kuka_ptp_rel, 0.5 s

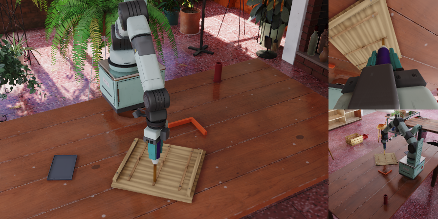R joints 18 50 7 87 -9 44 -40, 540 -158 153, 0 -1 -100, 56 -83 1, 35. Camera 1553 -698 1068, -73 42 -54, 48 88 2

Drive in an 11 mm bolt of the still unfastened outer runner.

GRIP(25.5)
